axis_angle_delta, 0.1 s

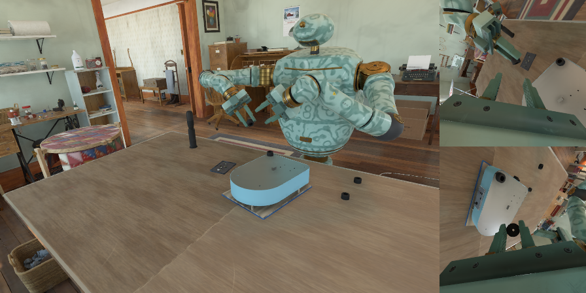R 474 -109 246, 13 70 -70, -53 65 55, 26. L 511 -23 292, -9 -84 -53, -28 54 -80, 46. Base. Camera 1293 436 535, -70 -61 -37, -63 77 -8

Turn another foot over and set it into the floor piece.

right position: 0.4 1.6 2.4; rotation: 0.55 -0.73 0.40 9.9; gripper: 0.1
left position: -0.2 0.4 0.8; rotation: -0.91 0.42 0.01 7.7
